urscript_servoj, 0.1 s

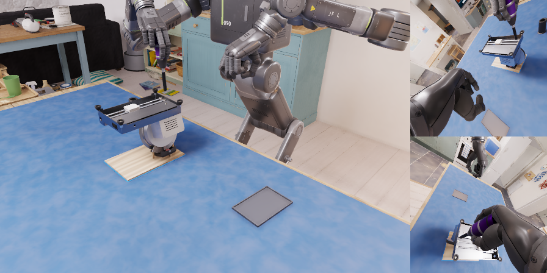R joints 62 19 -40 106 73 -92 -2, 424 -2 340, -3 8 -100, 33 94 6, 28, tips 14 28 124, 24 71 125, 6 71 125, -10 43 56, -22 41 51. L joints 68 80 -54 121 90 -67 6, 401 297 322, 0 0 -100, -82 57 0, 3, tips 18 -33 106, 18 -60 108, 7 -43 74, -10 -40 66, -22 -39 59. Torso joints 342. Base. Camera 1058 834 621, -62 -62 -49, -71 70 0
servoj([1.0849, 0.3384, -0.6905, 1.8528, 1.2804, -1.6127, -0.0304]) # right
rq_move(181) # right
set_thumb([0.014, 0.028, 0.124]) # right
set_index([0.024, 0.071, 0.125]) # right
set_middle([0.006, 0.071, 0.125]) # right
set_ring([-0.010, 0.043, 0.056]) # right
set_little([-0.022, 0.041, 0.051]) # right
servoj([1.1887, 1.3923, -0.9444, 2.1111, 1.5737, -1.1659, 0.0988]) # left
rq_move(246) # left
set_thumb([0.018, -0.033, 0.106]) # left
set_index([0.018, -0.060, 0.108]) # left
set_middle([0.007, -0.043, 0.074]) # left
set_ring([-0.010, -0.040, 0.066]) # left
set_little([-0.022, -0.039, 0.059]) # left
set_torso([0.342])
set_base([0.000, 0.000, 0.0000])

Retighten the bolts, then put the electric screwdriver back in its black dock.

servoj([1.1013, 0.3367, -0.7120, 1.8336, 1.2752, -1.6374, -0.0353]) # right
rq_move(220) # right
set_thumb([0.016, 0.061, 0.110]) # right
set_index([0.022, 0.055, 0.121]) # right
set_middle([0.005, 0.053, 0.117]) # right
set_ring([-0.010, 0.043, 0.057]) # right
set_little([-0.021, 0.041, 0.052]) # right
servoj([1.1895, 1.3912, -0.9442, 2.1129, 1.5723, -1.1673, 0.1016]) # left
set_thumb([0.017, -0.033, 0.107]) # left
set_middle([0.006, -0.043, 0.074]) # left
set_ring([-0.010, -0.040, 0.065]) # left
set_little([-0.021, -0.040, 0.060]) # left
set_base([0.000, 0.000, -0.0002])
